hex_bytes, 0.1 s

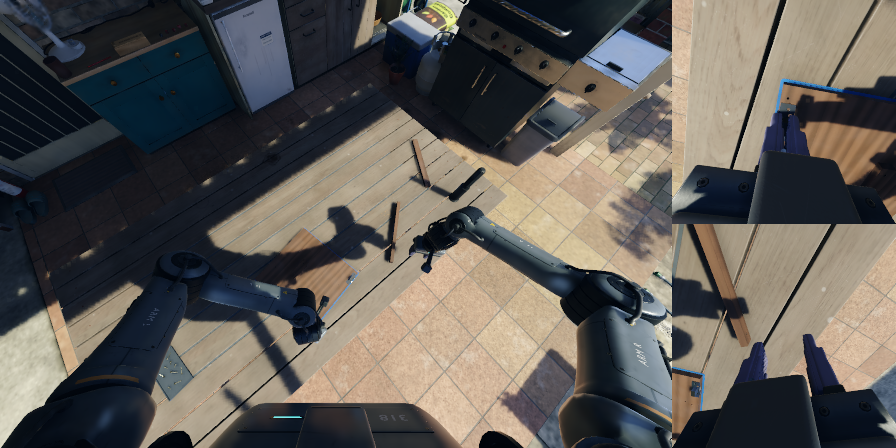R 313 832 205, -1 100 0, 98 1 -19, 44. L -79 887 -43, 0 100 1, -77 -1 64, 7. Base. Head 0 69. Camera 943, 0 93 36, 100 0 0

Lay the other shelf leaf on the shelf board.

800800800800800800883801800828800800800FFD800800800800800
